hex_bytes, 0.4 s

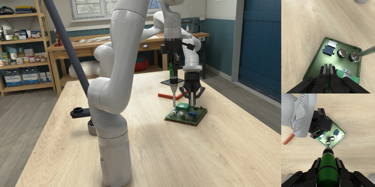R 130 272 1012, 0 100 0, 16 0 -99, 37. L 220 440 1039, -11 82 -57, -99 -1 17, 6. Camera 1265, -2 34 94, 100 7 0

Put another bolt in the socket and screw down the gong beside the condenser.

8127DD7308A8838801AB16738DE4F781670E60AE7F
